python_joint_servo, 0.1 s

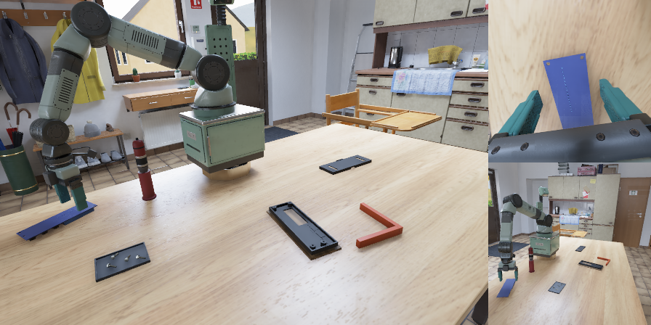R joints 106 60 18 97 -34 29 1, -22 -533 804, 0 0 -100, 92 40 0, 88. Camera 888 -491 1195, -78 50 -37, 56 82 -6
arm.servo_j([1.846, 1.040, 0.322, 1.690, -0.599, 0.509, 0.017])
arm.gripper.move(0.088)

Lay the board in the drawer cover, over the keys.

arm.servo_j([1.840, 1.058, 0.312, 1.683, -0.603, 0.495, 0.019])
arm.gripper.move(0.073)
